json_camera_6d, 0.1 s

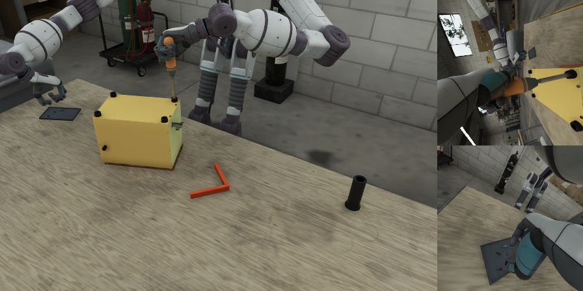R -703 -178 1621, 0 81 59, 79 -36 50, 2, tips 24 42 134, 27 75 136, 8 54 93. L -201 -265 1214, -61 76 -25, 74 42 -53, 0, tips 85 -117 98, 31 -39 87, 7 -40 73. Base. Camera 856, 0 -81 -58
{"right": {"position": [-0.703, -0.178, 1.621], "rotation": [-0.617, -0.460, 0.639, 0.787, -0.362, 0.500], "gripper": 0.002, "thumb": [0.024, 0.042, 0.134], "index": [0.027, 0.075, 0.136], "middle": [0.008, 0.054, 0.093]}, "left": {"position": [-0.201, -0.265, 1.214], "rotation": [0.295, 0.501, 0.813, 0.739, 0.420, -0.527], "gripper": 0.000, "thumb": [0.085, -0.117, 0.098], "index": [0.031, -0.039, 0.087], "middle": [0.007, -0.040, 0.073]}, "base": [0.000, 0.000, 0.000]}

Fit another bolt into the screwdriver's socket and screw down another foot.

{"right": {"position": [-0.703, -0.178, 1.620], "rotation": [-0.617, -0.460, 0.638, 0.787, -0.362, 0.500], "gripper": 0.002, "thumb": [0.024, 0.042, 0.134], "index": [0.027, 0.075, 0.136], "middle": [0.009, 0.055, 0.093]}, "left": {"position": [-0.201, -0.260, 1.216], "rotation": [0.288, 0.510, 0.810, 0.738, 0.421, -0.527], "gripper": 0.000, "thumb": [0.084, -0.118, 0.099], "index": [0.032, -0.040, 0.081], "middle": [0.007, -0.046, 0.069]}, "base": [0.000, 0.000, 0.000]}
